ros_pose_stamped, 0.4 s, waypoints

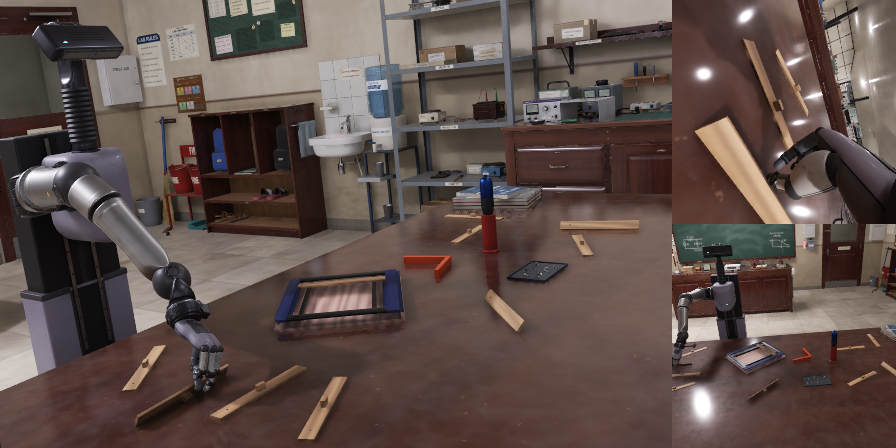R 675 -261 24, 2 -34 -94, 100 0 3, 1, tips 12 30 105, 13 49 105, 5 37 62, -8 34 56. Base. Camera 1615 -1012 526, -61 76 -20, 79 60 -11
pose: {position: {x: 0.6753, y: -0.2608, z: 0.0237}, orientation: {x: 0.698, y: 0.694, z: -0.114, w: 0.132}}
gripper: {position: 0.0006}
thumb: {thumb_x: 0.0123, thumb_y: 0.0297, thumb_z: 0.1046}
index: {index_x: 0.0132, index_y: 0.0491, index_z: 0.1052}
middle: {middle_x: 0.0052, middle_y: 0.0366, middle_z: 0.0622}
ring: {ring_x: -0.0083, ring_y: 0.0342, ring_z: 0.0557}
base: {forward: 0.0000, left: 0.0000, turn_left: 0.000}

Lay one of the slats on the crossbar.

pose: {position: {x: 0.6394, y: -0.2637, z: 0.0311}, orientation: {x: 0.701, y: 0.692, z: -0.115, w: 0.131}}
gripper: {position: 0.0008}
thumb: {thumb_x: 0.0123, thumb_y: 0.0287, thumb_z: 0.1046}
index: {index_x: 0.0132, index_y: 0.0501, index_z: 0.1052}
middle: {middle_x: 0.0052, middle_y: 0.0364, middle_z: 0.0619}
ring: {ring_x: -0.0083, ring_y: 0.0342, ring_z: 0.0558}
